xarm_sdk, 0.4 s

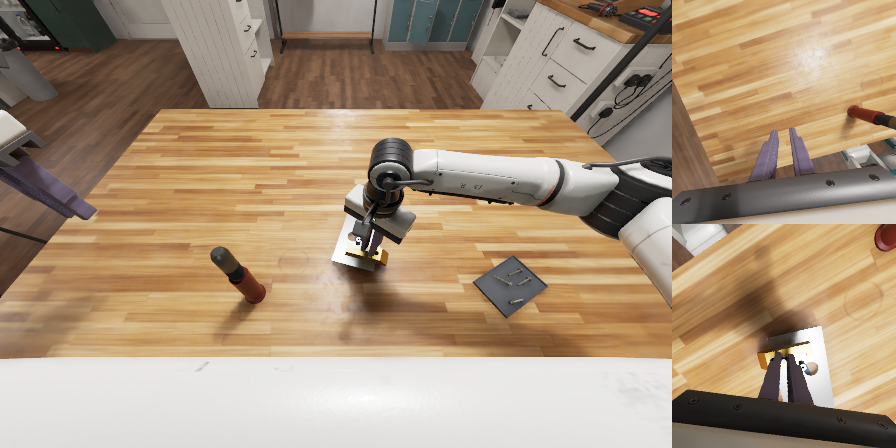R 407 -80 49, 1 0 -100, 62 79 1, 11. L 380 442 232, 0 0 -100, -14 -99 0, 20. Base. Head 0 55. Camera 142 0 530, 57 0 -82, 0 -100 0
right.set_servo_cartesian([406.8, -80.1, 49.2, 179.5, 0.4, 141.9])
right.set_gripper_position(72)
left.set_servo_cartesian([380.3, 442.1, 232.1, 179.9, 0.1, -8.1])
left.set_gripper_position(135)
base.move(0.0, 0.0, 0.0)
head.move(0.0, 55.0)

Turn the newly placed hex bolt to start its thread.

right.set_servo_cartesian([408.2, -80.7, 48.0, 179.1, 0.4, 107.6])
right.set_gripper_position(45)
left.set_servo_cartesian([380.5, 441.9, 232.1, 180.0, 0.1, -8.1])
base.move(-0.2, 0.0, 0.0)
